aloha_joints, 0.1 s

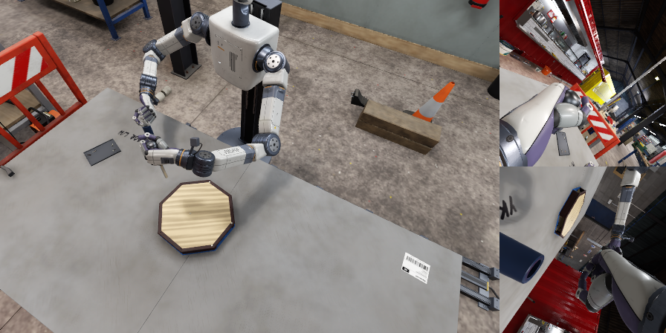R joints 37 49 -49 116 37 -21 -61, 608 -108 191, 98 11 -19, -11 99 0, 0, tips 18 39 106, 19 51 108, 7 45 63, -10 43 56, -22 42 51. L joints 52 29 -24 75 119 -48 23, 682 123 365, -14 -99 6, -98 13 -14, 0, tips 36 -65 102, 19 -35 72, 6 -34 71, -9 -29 67, -21 -28 67. Torso joints 632. Base. Camera 889 725 1048, -44 -32 -84, -65 76 5
[0.906, 0.515, -0.426, 1.300, 2.075, -0.845, 0.397, 0.00, 0.036, -0.065, 0.102, 0.019, -0.035, 0.072, 0.006, -0.034, 0.071, -0.009, -0.029, 0.067, -0.021, -0.028, 0.067, 0.649, 0.851, -0.847, 2.021, 0.653, -0.359, -1.068, 0.00, 0.018, 0.039, 0.106, 0.019, 0.051, 0.108, 0.007, 0.045, 0.063, -0.010, 0.043, 0.056, -0.022, 0.042, 0.051, 0.632, 0.000, 0.000, 0.000]

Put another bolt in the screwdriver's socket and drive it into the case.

[0.968, 0.446, -0.473, 1.287, 2.082, -0.905, 0.423, 0.00, 0.034, -0.070, 0.099, 0.021, -0.043, 0.055, 0.005, -0.045, 0.054, -0.010, -0.042, 0.055, -0.023, -0.041, 0.047, 0.649, 0.852, -0.847, 2.022, 0.653, -0.358, -1.068, 0.00, 0.018, 0.043, 0.104, 0.020, 0.047, 0.106, 0.007, 0.045, 0.063, -0.011, 0.042, 0.056, -0.021, 0.042, 0.051, 0.632, 0.000, 0.000, 0.000]
